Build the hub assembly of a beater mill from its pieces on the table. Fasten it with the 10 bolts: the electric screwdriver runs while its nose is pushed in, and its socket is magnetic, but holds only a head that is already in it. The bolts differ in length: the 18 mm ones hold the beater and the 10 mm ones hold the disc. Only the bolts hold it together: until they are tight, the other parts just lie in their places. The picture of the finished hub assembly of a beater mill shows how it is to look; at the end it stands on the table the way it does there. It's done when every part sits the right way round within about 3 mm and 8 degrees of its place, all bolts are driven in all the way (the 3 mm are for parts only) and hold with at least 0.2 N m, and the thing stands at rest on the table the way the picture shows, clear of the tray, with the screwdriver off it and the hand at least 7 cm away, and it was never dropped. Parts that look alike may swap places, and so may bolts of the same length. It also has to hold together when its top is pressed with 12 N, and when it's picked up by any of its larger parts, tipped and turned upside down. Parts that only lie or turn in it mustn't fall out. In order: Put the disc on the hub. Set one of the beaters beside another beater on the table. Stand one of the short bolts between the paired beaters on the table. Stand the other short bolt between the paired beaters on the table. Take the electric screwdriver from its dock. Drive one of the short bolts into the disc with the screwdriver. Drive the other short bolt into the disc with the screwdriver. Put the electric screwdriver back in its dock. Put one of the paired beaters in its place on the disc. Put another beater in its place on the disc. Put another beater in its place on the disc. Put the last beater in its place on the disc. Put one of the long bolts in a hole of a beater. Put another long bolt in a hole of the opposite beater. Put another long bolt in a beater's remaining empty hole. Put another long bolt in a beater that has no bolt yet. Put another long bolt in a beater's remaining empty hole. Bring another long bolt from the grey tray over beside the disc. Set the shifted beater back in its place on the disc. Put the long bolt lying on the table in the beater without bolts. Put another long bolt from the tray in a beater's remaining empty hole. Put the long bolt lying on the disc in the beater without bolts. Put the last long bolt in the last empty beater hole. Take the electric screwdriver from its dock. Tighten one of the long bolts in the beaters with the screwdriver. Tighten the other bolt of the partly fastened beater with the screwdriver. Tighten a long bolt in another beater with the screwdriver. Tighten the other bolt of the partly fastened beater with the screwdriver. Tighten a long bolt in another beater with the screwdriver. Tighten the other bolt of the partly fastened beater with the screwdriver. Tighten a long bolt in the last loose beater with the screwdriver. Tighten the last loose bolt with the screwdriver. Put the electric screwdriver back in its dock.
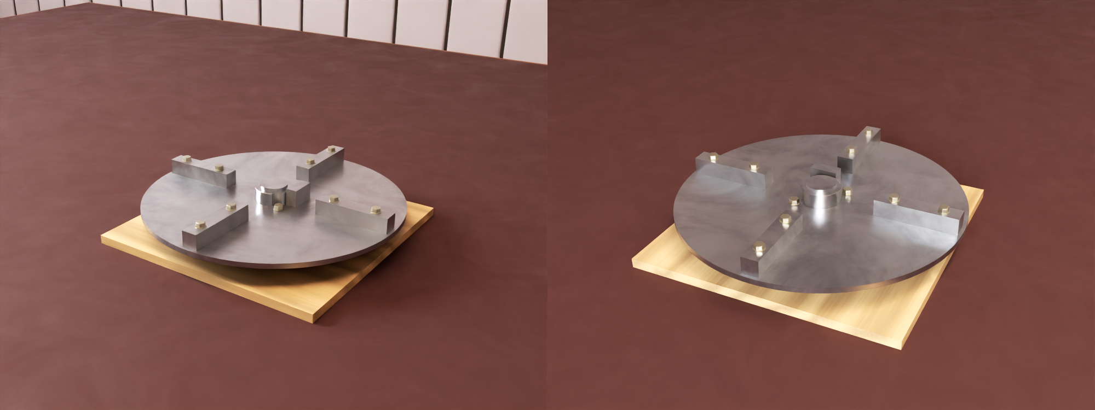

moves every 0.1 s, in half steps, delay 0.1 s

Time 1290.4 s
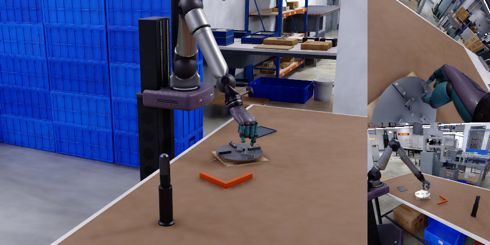C517 R556656684500600499559500419021t515522625i515572625m506544574r490541565l478540559e503536748

R499488506
hold
hold
hold
hold
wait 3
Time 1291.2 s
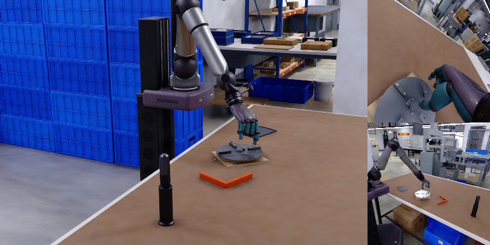C517 R556654685500600500559500419039t515509625i515584625m506544574r490541566l479539559e501535749

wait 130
Rt500497500i500504500
Rt500490501i500511501
Rt500484499i500517499
Rt501483498i501516498
Rt501488498
hold
Ri500501500
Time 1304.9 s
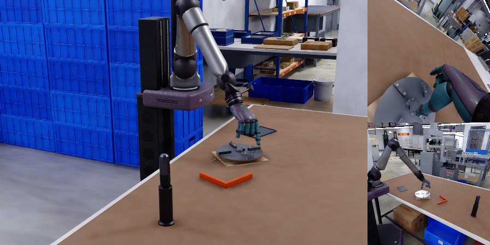C517 R556654685500600500559500419069t515490623i515605624m506544574r490541566l479539559e501535749

hold
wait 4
Rt500509501i500491501
Rt500512501i500488501
Rt500513501i500488500
Rt500511496i500488490
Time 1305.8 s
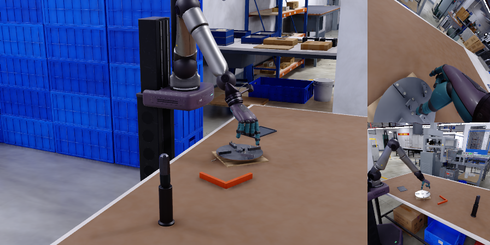C517 R556654685500600500559500419059t516496624i516596626m506544574r490541566l479539559e501535749

Rt500511490i500487484
Rt500513483i500489484
Rt500510486i501490491
Rt501511491i502490497
Rt501510497i502488500
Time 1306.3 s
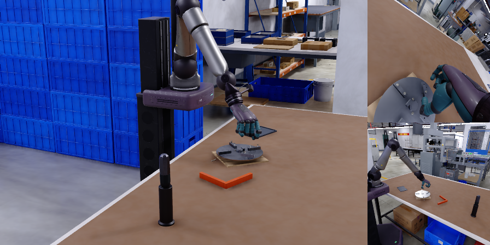C517 R556654685500600500559500419029t516515609i516576608m506544574r490541566l479539559e501535749

Rt501512499i501488500
Ri500495500
Ri500495500
Rt500505500
Rt500498500i500497499
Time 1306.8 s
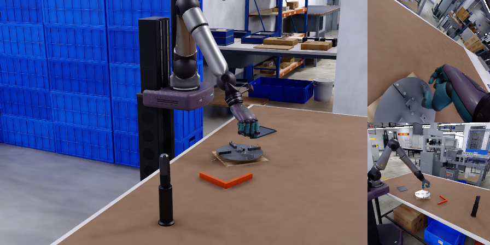C517 R556654685500600500559500419008t517529606i518563608m506544574r490541566l479539559e501535749

Rt501504497i502491495m500500498r500500499l500500499
Rt502512493i503484491m500500497r500500497l500500497
Rt502517491i503483490m500500497l501500497
Rt499496503i498508504m500500502r500500502l500500501
Rt499496504i498510505r500500502l500500502
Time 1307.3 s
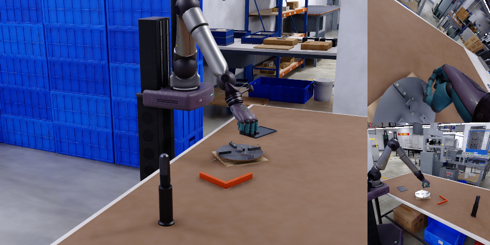C517 R556654685500600500559500419000t518538602i521550602m506544571r490541563l479539557e501535749

Rr500500502
Ri499504502r500500501l500500501
hold
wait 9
R499496503
R497492502503502501500e487500499
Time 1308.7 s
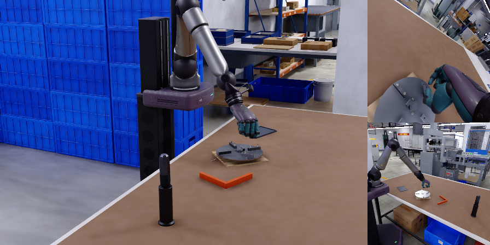C517 R556654685500600500559500419002t517534606i518560608m506544574r490540566l479539559e501535749

R496486501504508499500
R494484499507518500500
R494484499509526503500
R494490499512532504500
R492494498511536502500
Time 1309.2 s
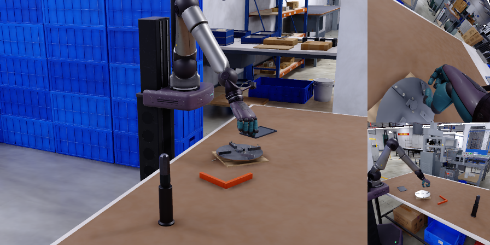C517 R555652685499600505549505413002t517534606i518560608m506544574r490540566l479539559e500534750

R491500497509538503500
R491502497507538503500
R492506498505538504500
R492508498502538503500
R492510498499540503500
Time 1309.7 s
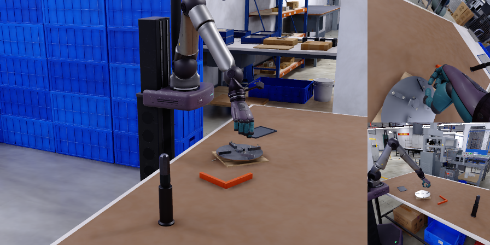C517 R554652684499599511522511403002t517534606i518560608m506544574r490540566l479539559e507533752

R492512498497540502500
R492514498496540501500
R493516500494538502500
R491516501491538501500
R491518501488536501500
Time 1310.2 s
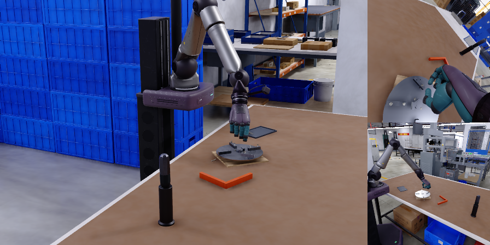C517 R552656683502600509491509401002t517534606i518560608m506544574r490540566l479539559e518534754

R491522501488534501500
R493524500488528501500
R494522502490522499500
R494520502493514500500
R497514502
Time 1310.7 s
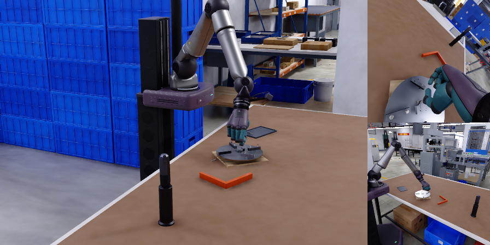C517 R551661683503600500469501405002t517534606i518560608m506544574r490540566l479539559e531537757

R498510501
hold
hold
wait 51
R502504496
R506508491
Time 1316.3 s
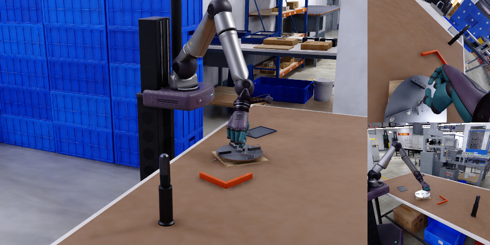C517 R551662683503600499468500405002t517534606i518560608m506544574r490540566l479539559e533539757

R508516487
R507520486
R503520491
R501514494
R499510498
